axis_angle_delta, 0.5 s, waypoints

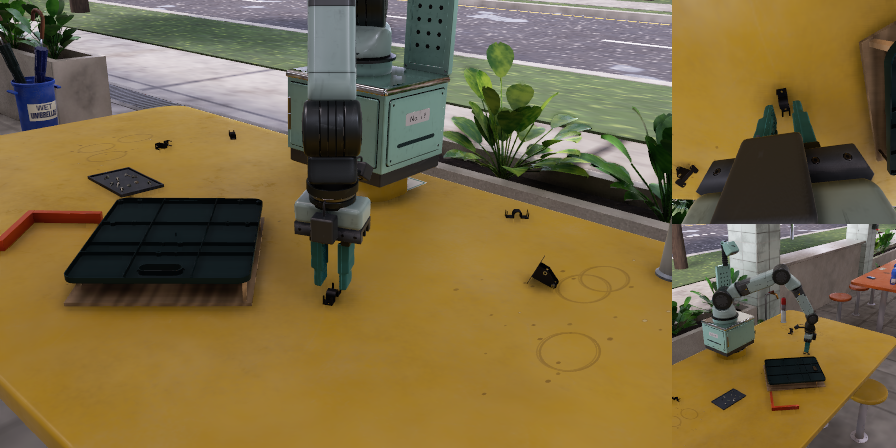R 397 283 36, -8 -4 -100, 41 -91 0, 26. Camera 1030 854 479, -69 -61 -39, -67 74 2

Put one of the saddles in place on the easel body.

position: -0.3 -0.1 -2.1
